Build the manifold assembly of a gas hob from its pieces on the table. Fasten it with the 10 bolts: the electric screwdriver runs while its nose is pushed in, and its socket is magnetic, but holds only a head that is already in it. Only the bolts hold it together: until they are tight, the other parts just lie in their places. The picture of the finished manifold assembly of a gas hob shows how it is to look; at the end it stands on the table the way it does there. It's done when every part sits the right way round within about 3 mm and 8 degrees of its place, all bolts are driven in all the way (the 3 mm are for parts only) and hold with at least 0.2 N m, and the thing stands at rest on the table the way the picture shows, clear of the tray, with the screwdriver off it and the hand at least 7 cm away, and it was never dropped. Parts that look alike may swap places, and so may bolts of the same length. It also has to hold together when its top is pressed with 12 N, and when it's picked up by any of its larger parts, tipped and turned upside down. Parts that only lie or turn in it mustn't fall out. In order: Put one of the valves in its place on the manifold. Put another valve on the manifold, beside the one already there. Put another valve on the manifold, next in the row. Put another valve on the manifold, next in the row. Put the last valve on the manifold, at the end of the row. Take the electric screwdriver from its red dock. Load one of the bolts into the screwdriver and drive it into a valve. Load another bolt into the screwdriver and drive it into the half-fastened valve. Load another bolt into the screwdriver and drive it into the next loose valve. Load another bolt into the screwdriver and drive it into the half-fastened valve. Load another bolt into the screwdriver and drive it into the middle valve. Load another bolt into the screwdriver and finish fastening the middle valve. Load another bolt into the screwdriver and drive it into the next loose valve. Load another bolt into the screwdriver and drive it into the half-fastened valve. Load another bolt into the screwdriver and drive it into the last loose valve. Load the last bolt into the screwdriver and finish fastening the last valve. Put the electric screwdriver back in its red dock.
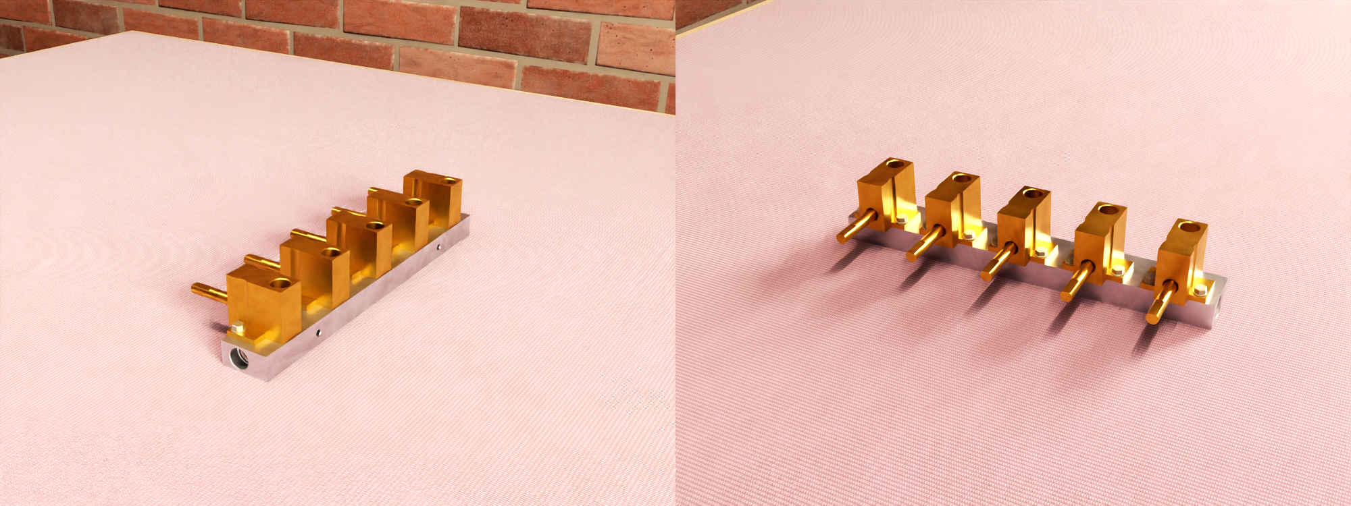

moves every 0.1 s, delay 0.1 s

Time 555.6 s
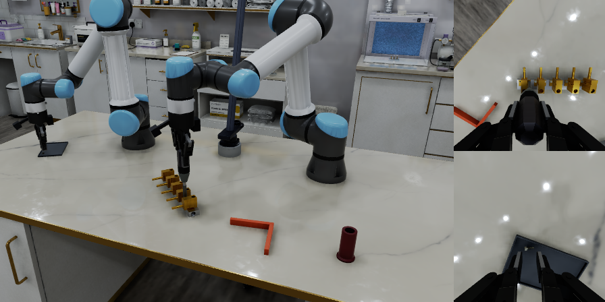C523 R306663635500600500446500584023 L468626524500600500455500590033

R500503500
R500501500500500500503 L500500500
R500500500500500500503
R500499500500500500497
hold
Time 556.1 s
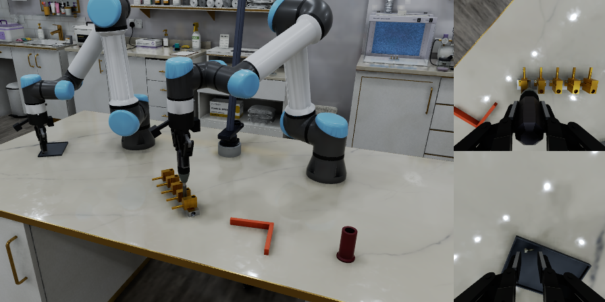C523 R307664635500600500446500584025 L468627524500600500455500590033

hold
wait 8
R500501500
R500502500 L500500500
R500503500 L500503500
R500504500 L500505500
